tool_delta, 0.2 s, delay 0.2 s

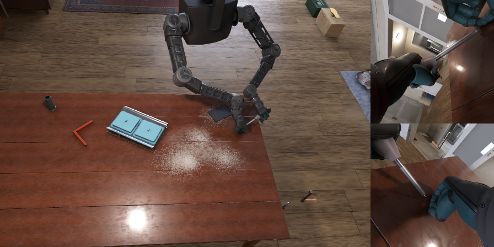R 462 1424 1021, 0 100 0, 42 0 -91, 0, tips 17 41 106, 20 51 107, 6 45 63, -10 43 56. L 634 1381 1074, 57 74 -35, -7 47 88, 0, tips 36 -63 103, 20 -35 71, 5 -34 70, -9 -30 65. Base. Camera 1419, 6 80 59, 100 -8 0

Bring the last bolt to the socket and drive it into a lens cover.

R499499502500500500500t504520485i504482486m500500500r500500500 L497500499500500500500t498497499i501491486m500489490r499490488 B500500500
